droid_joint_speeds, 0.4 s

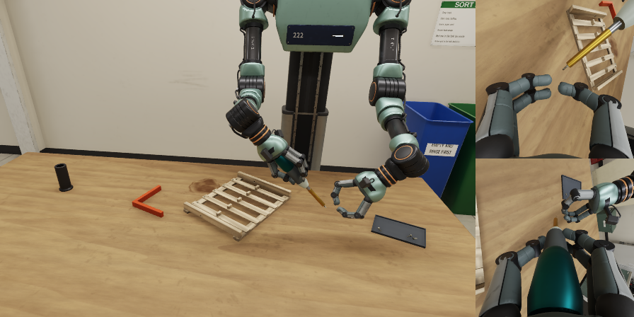R joints 19 -2 77 41 -92 -68, 531 -64 188, 4 68 -73, 32 69 65, 21, tips 0 -20 145, 12 19 146, -12 17 146. L joints 25 -1 50 45 -79 33, 531 60 95, 0 -70 -71, -73 -49 48, 8, tips 0 13 129, 12 -12 130, -12 -12 131. Torso joints 864. Base. Camera 1306 -138 605, -90 -11 -43, -13 99 1

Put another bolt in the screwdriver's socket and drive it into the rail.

[-0.31, 0.18, 0.65, -0.19, -0.32, 0.05, 0.95, 0.000, 0.000, 0.000, 0.000, 0.000, 0.000, 0.000, 0.000, 0.000, -0.02, 0.13, 0.12, -0.20, -0.13, -1.30, 0.93, 0.000, 0.000, 0.000, 0.000, 0.000, 0.000, 0.000, 0.000, 0.000, 0.000, 0.000, 0.000, 0.000]
